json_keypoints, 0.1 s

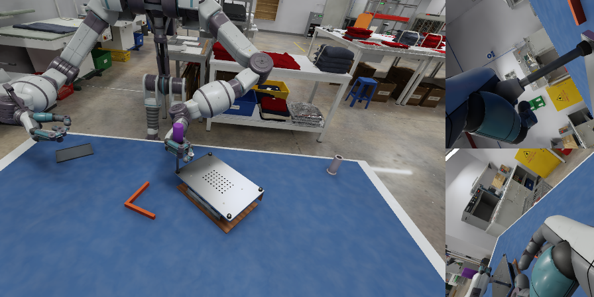R 690 -131 1011, -29 96 -4, 93 27 -23, 0, tips 24 43 133, 27 73 135, 9 54 92. L 742 318 985, 65 76 -4, -76 64 -9, 0, tips 48 -74 129, 29 -47 85, 8 -47 83. Base. Camera 1327 406 1461, -80 2 -60, -5 99 10
{"right": {"points": [724.9, -245.9, 1015.1, 680.9, -133.9, 1013.1, 699.6, -128.4, 1008.5], "thumb": [23.6, 43.1, 132.8], "index": [26.9, 72.9, 135.1], "middle": [8.9, 54.1, 92.5]}, "left": {"points": [664.6, 226.2, 989.7, 734.6, 324.0, 984.0, 749.8, 311.2, 985.9], "thumb": [48.0, -74.3, 129.2], "index": [29.3, -47.0, 84.9], "middle": [7.6, -46.8, 82.9]}, "base": [0.0, 0.0, 0.000]}

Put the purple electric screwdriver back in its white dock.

{"right": {"points": [725.2, -245.7, 1014.8, 681.1, -133.7, 1012.9, 699.9, -128.2, 1008.2], "thumb": [23.7, 42.6, 132.8], "index": [26.9, 72.9, 135.0], "middle": [8.9, 54.2, 92.2]}, "left": {"points": [664.6, 226.3, 985.7, 734.7, 324.2, 981.7, 749.9, 311.3, 983.6], "thumb": [46.2, -77.9, 127.5], "index": [31.0, -57.1, 71.9], "middle": [7.6, -57.0, 72.1]}, "base": [0.0, -0.1, 0.000]}
